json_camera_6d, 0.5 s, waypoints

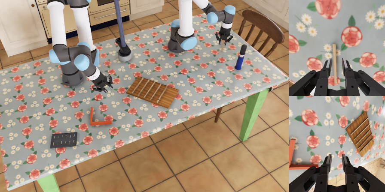R -220 -47 1713, 40 48 78, 81 -58 -6, 28. L 599 -411 2186, 2 68 73, -96 -19 20, 28. Camera 2151, -1 -68 -73
{"right": {"position": [-0.220, -0.047, 1.713], "rotation": [-0.425, -0.659, 0.621, 0.814, -0.579, -0.057], "gripper": 0.028}, "left": {"position": [0.599, -0.411, 2.186], "rotation": [-0.278, 0.708, -0.649, -0.960, -0.193, 0.202], "gripper": 0.028}}

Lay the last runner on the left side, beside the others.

{"right": {"position": [-0.220, -0.047, 1.713], "rotation": [-0.425, -0.659, 0.621, 0.813, -0.579, -0.057], "gripper": 0.028}, "left": {"position": [0.606, -0.389, 2.208], "rotation": [-0.264, 0.711, -0.652, -0.964, -0.181, 0.193], "gripper": 0.028}}
